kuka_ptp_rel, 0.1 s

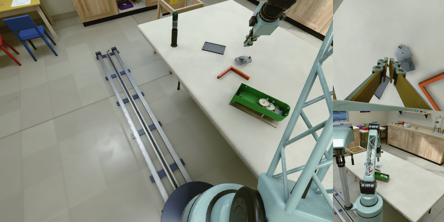R joints 15 38 104 11 11 67, 918 -232 116, 46 -9 -88, -89 2 -46, 6. Torso joints 7. Base. Head 2 57. Camera 50 213 664, 55 2 -84, 4 -100 0

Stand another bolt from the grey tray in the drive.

PTP_REL {A1 0.88, A2 0.28, A3 -1.19, A4 1.05, A5 3.10, A6 3.97}
GRIP(3.7)
